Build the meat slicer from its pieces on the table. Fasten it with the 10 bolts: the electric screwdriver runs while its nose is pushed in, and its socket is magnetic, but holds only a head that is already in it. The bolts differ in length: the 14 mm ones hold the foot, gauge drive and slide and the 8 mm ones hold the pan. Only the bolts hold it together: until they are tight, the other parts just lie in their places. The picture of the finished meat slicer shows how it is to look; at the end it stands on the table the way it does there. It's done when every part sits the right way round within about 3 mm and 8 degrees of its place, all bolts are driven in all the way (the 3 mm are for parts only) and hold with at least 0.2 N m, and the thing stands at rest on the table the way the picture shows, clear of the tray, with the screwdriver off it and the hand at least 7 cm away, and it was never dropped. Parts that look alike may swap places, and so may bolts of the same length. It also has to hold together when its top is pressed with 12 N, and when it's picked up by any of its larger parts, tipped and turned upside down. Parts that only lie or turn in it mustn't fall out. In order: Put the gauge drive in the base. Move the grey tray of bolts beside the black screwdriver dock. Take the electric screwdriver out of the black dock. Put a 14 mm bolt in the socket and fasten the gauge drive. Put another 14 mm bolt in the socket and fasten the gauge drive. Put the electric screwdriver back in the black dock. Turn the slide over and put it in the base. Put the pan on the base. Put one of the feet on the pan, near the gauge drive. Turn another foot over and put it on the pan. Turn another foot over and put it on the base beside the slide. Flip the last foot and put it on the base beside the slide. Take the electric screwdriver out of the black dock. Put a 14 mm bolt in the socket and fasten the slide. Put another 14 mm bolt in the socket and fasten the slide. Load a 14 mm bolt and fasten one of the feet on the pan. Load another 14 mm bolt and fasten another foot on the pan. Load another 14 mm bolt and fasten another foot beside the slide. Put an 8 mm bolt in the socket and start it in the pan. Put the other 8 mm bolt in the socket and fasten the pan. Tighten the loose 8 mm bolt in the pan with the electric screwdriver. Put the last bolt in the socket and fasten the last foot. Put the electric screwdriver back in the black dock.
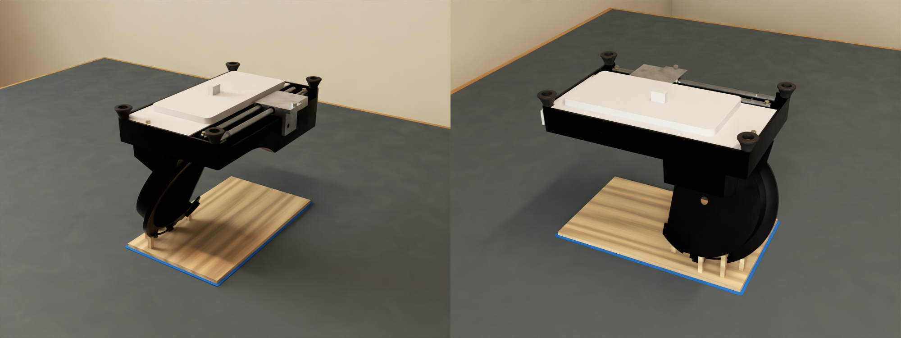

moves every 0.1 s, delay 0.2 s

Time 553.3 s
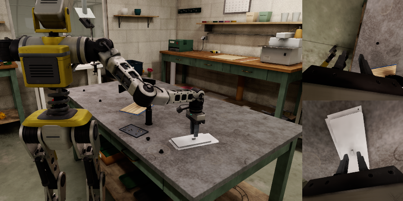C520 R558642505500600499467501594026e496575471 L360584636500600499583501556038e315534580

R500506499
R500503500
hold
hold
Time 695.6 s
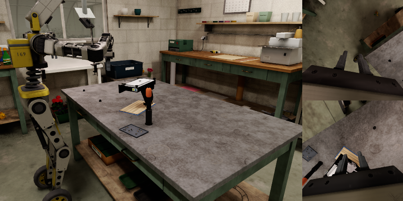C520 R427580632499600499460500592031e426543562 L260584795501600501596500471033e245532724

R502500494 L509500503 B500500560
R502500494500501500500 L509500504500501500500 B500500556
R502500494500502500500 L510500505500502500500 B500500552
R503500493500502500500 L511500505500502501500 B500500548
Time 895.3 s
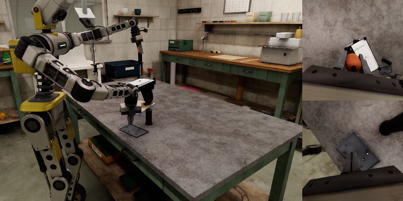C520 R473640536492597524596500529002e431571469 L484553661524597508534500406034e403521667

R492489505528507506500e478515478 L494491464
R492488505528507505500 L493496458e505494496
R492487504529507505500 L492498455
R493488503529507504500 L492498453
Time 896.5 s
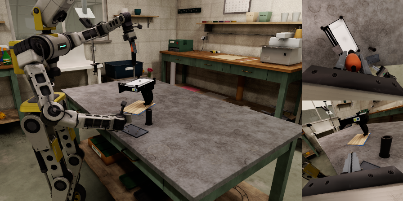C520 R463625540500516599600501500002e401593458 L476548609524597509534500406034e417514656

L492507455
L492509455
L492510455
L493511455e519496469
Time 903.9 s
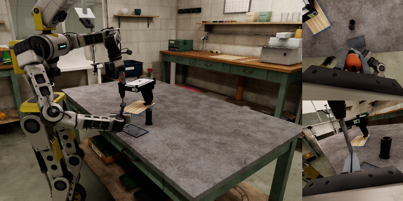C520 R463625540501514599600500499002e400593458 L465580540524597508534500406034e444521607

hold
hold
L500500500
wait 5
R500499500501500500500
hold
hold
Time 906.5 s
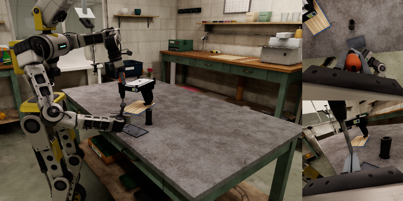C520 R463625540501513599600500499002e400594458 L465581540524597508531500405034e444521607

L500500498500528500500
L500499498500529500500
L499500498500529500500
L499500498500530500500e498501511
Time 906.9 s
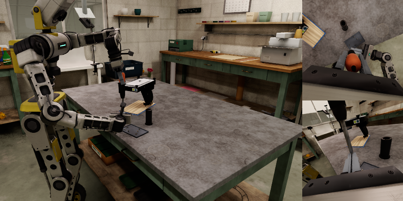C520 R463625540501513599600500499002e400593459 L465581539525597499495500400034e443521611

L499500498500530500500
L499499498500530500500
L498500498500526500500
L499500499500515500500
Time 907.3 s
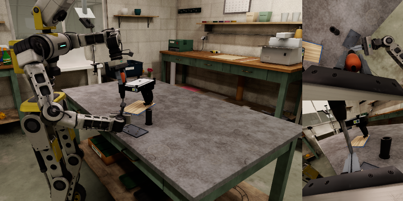C520 R463625540501513599600500499002e400593459 L465581538522597488452500413034e443522616

L500500500500501500500
L501500501500485500500
L501500502500474500500e501494491
L501500502500470500500
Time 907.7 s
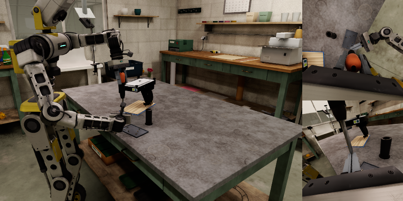C520 R463625540501513599600500499002e400593459 L465581538520597485440500420034e442524618

L501500502500470500500
L500501502500470500500
L500501502500470500500
L500500502500470500500e501496486
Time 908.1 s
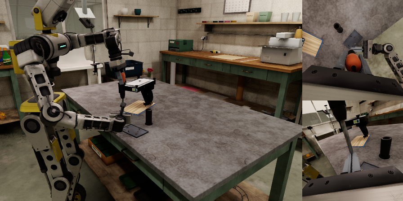C520 R463625540501513599600501499002e400593458 L465581539525597495481500402034e443522614

L500499502500472500500
L500499501500478500500
L500500501500485500500
L500500500500492500500
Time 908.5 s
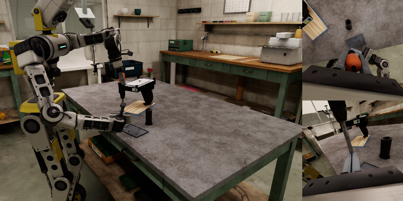C520 R463625540501513599600500499002e400594458 L465582540524597506524500403034e443521608

hold
hold
hold
hold
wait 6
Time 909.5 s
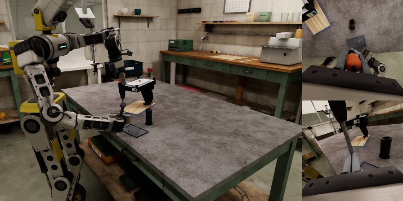C520 R463625540501513599600501499002e400594458 L465582540523597509534500406034e444521606

hold
hold
hold
hold
hold
R500500500500500500515
R500500500500500500512
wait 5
L500497501
L500495501
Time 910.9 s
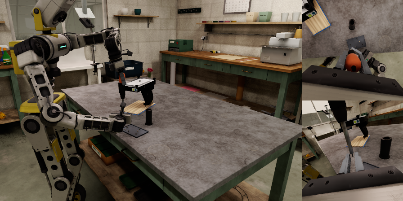C520 R463625540501513599600501499014e400594458 L465582540524597509534500406034e444521606

L499492500
L499490500
L500488500
L500488500
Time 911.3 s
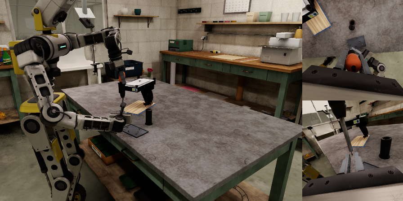C520 R463625540501513599600501499014e400594458 L465580540523597509534500406034e443520607

L500489500
L500492500
hold
hold
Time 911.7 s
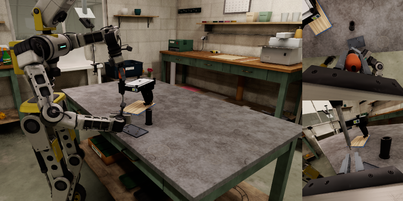C520 R463625540501513599600501499014e400594458 L465575540524597509534500406034e443518607

hold
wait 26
R500500500499499500500 L499498501
R500500500496499500500 L499497506
R501501499493499500500 L498495513
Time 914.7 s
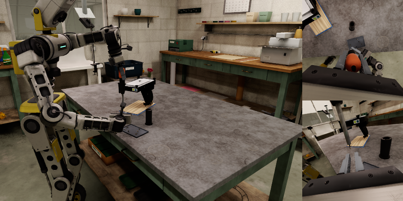C520 R463625540500513599600501499014e400594458 L465575540524597509534500406034e443518607

R503503498487499500500 L496491523e496492522
R504504498482498499503 L495487531
R504504496477497499500 L495484537
R504505495474497499494 L495483540
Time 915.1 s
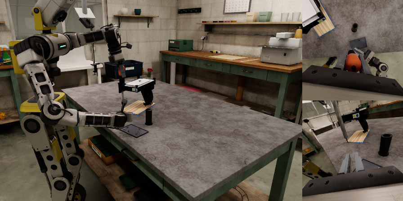C520 R464626539499528596600501501015e402591456 L464572548524597509534500406034e442516613

R505504493473497499500 L495481542
R506504492473497499493 L494481542
R506504492473497498500 L493481541e478493537
R506503492473497498500 L493481541
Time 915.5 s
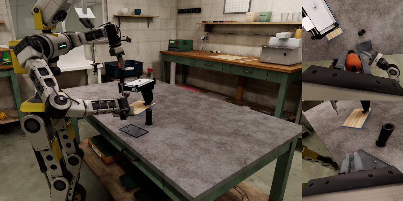C520 R466628537495563578600500506010e411581451 L462565566524597508534500406034e436514630

R506502492473497498500 L493481541
R506501492473497497500 L493481541
R506501491473497497500 L493482543
R507500490474497497500e523483523 L494483544
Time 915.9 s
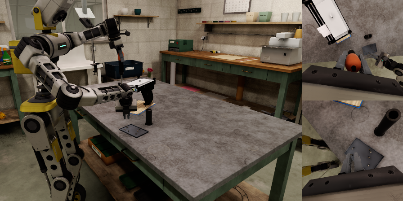C520 R468630534494589546599501511010e422573454 L458557584524597508533500406034e426512646

R506499491477497497500 L494486544
R505499493481498497500 L493491543
R503499496487499498500 L494497539
R502499498493499499500 L495502533
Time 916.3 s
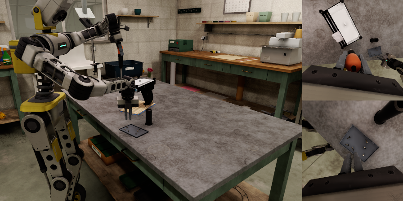C520 R471630530498599510599501515010e432566463 L456550604524597508534500406034e412514659

L497507522
R500500500499500500500 L499509512
L500508505
L500505502
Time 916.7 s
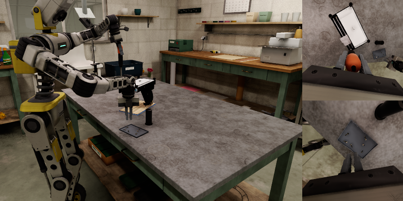C520 R472629529499600500599501516010e434565468 L454552616524597508534500406034e401519667

L500502500
hold
hold
hold
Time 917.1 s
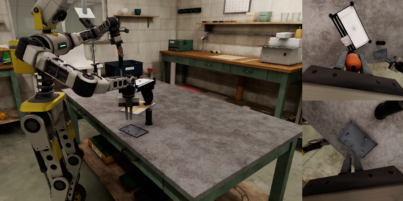C520 R472629529499600500599501516010e435565468 L454555617524597509534500406034e399521668

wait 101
R499503500500498500500 L500500500
R499511500500495500500 L500503499
R499520500500491500500 L500506499
R499528500500487500500 L499507499
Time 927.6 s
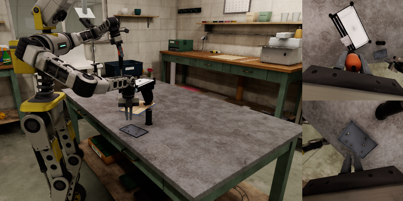C520 R472631529499600500598501518010e435565468 L454555617524597509534500406034e400521668

R499530500501486500500 L499506500
R499527500501490500500 L499503500
R500521500500495499500 L499502500
R500515500500498499500 L500502500
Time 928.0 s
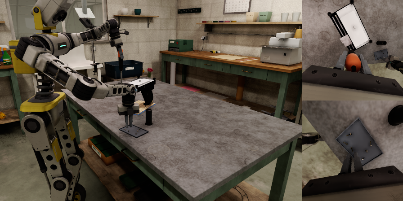C520 R471642529499600501593501536010e433569470 L454558617524597509534500406034e399522668

R500509500e501501502 L500501500
R500505500 L500500500e498497500
L500500500
R500501500
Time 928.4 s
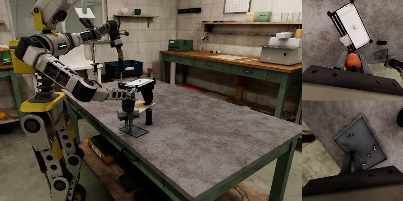C520 R471649529500600500592500539010e432571472 L454559617523597508534500406034e399522668

hold
R500501500500500500503
hold
R500501500500500500497
hold
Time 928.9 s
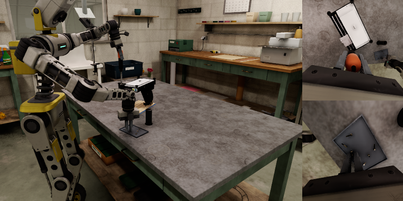C520 R471648529500600500592500539011e432571472 L454559617523597508534500406034e399522668

hold
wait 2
R501501502
R501501503
R502501505
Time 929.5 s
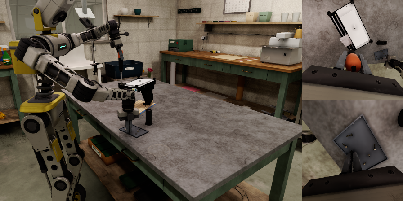C520 R471649529499600500592501539006e432571472 L454559617524597508534500406034e399522668

R503500506
R502501506
R501501504
hold
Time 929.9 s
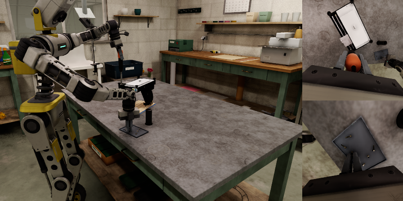C520 R472648530499600500592501539005e433571474 L454559617523597509534500406034e399522668

R500499500500500500504
R500498500
R500493500
R501484499
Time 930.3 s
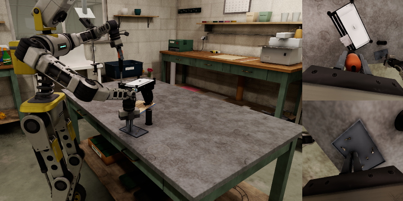C520 R472649531499600500592500539008e433572475 L454559617523597508534500406034e399522668

R501475499
R500468500
R500467499e506484492
R501473499
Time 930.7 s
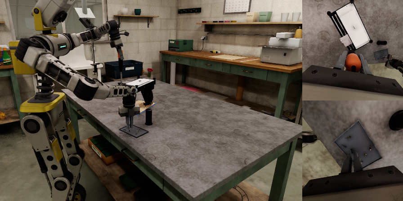C520 R472642531500600500592500539008e434569472 L454559617523597508534500406034e399522668

R501482499
R500491500
hold
hold
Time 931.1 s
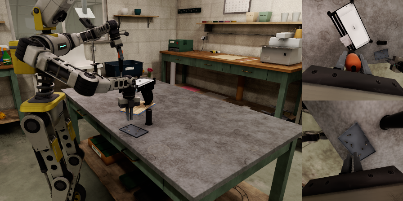C520 R473630531500600500592500539008e436564470 L454559617523597508534500406034e399521668

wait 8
L500500500
L499502500
L499503500
L500502500
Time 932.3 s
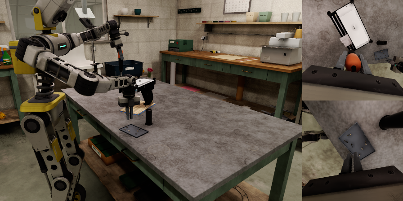C520 R473630531499600500592501539008e436564469 L454559617523597508534500406034e399521668

L500501500
hold
hold
hold
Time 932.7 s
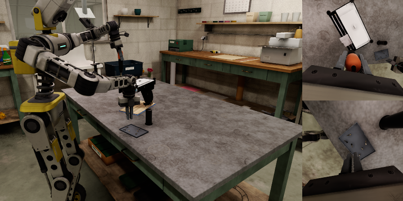C520 R473630531499600500592500539008e436564469 L454561617524597508534500406034e398522669

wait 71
L500500500
R500505500500501500500 L500501500
R500511500500502500500 L500502500
R499521499500502500500 L500503500
R499530499500503500500 L500505500
R499531499500503500500 L500505500
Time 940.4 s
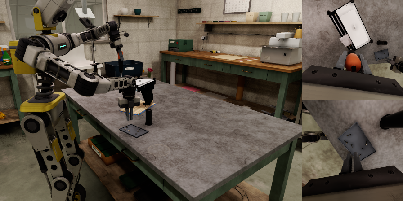C520 R473632531499600500593500537008e435565470 L454561617524597508534500406034e398522669

R499527499500502500500 L500505500
R500521500
R500514500
R500509501
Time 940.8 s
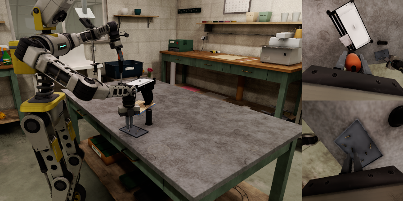C520 R472645530499600500594501534008e433570473 L454561617524597509534500406034e398522669

R500506501
Re501498501
R500501500500500500503
R500501500500500500503
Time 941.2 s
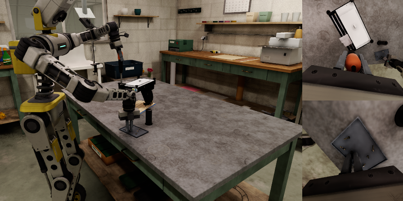C520 R472649530499600500594501534008e432573474 L454561617524597509534500406034e398522669

R500500500500500500503 L500504500
R500501500500500500496
L500504501
hold
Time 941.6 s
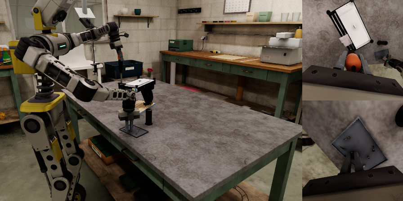C520 R472649530499600500594500534011e432572474 L454562617524597509534500406034e398522669

R500501501
R500501502
R499501503500500500495
L501504500
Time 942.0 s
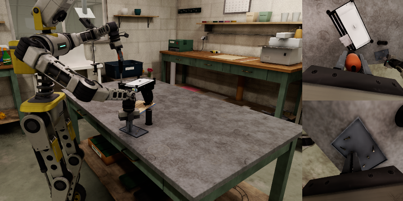C520 R472649530500600500594500534004e432572474 L453562617524597508534500406034e398522669

hold
hold
hold
L500504501
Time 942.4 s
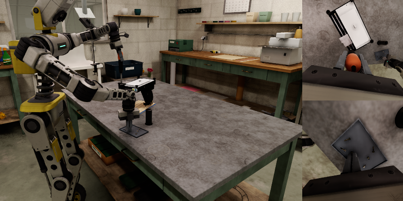C520 R472649531500600500594500534002e432572475 L454562617524597509534500406034e398522669

hold
hold
L501504500
hold
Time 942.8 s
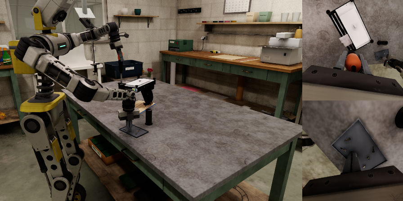C520 R472649531500600500594500534002e432572475 L454562617524597508534500406034e398522669

hold
L500503500
hold
hold
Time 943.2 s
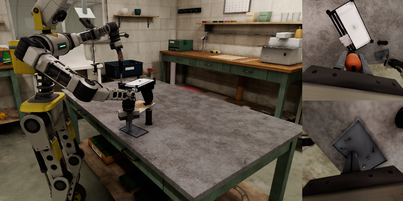C520 R472649531500600500594500534002e432572475 L454562617523597509534500406034e398522669

hold
L500504500
hold
hold
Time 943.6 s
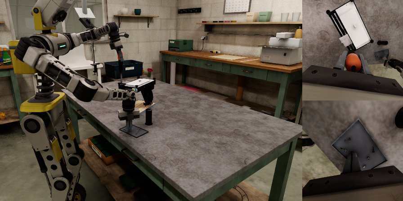C520 R472649531500600500594500534002e432572475 L454562617524597509534500406034e398522669

L500504501
hold
hold
hold
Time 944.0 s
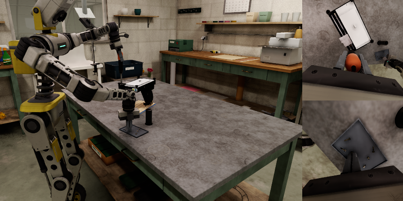C520 R472649531500600500594500534002e432572475 L454562617524597509534500406034e398522669

hold
hold
hold
L500504500
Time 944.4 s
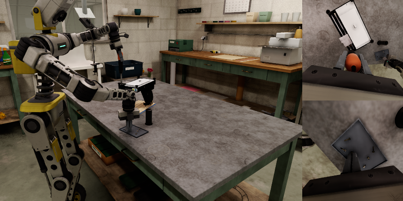C520 R472649531500600500594500534002e432572475 L453562617524597509534500406034e398522669

hold
hold
L500504500
hold
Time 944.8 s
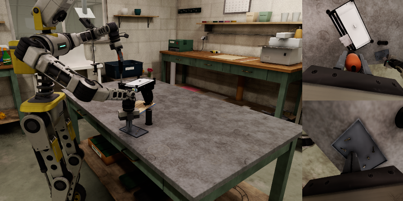C520 R472649531500600500594500534002e432572475 L453562617524597509534500406034e398522669

hold
L500504500
hold
hold
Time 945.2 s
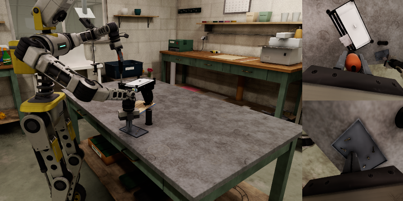C520 R472649531500600500594500534002e432572475 L453563617524597509534500406034e398522669

hold
hold
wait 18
R501501500500500500514
R501501500500500500505
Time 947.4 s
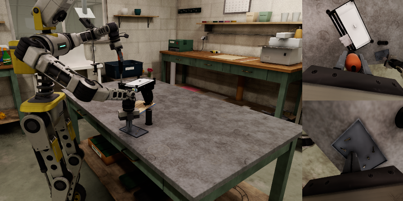C520 R472649531500600500594500534002e432572475 L453563617524597509534500406034e398522669

hold
R500501500
hold
hold
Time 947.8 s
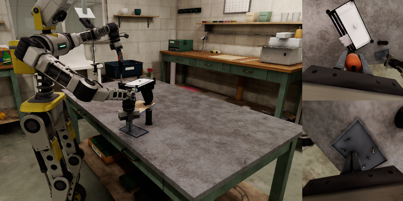C520 R472649531500600500594500534004e433572475 L453563617524597509534500406034e398522669

hold
hold
R500501501
hold
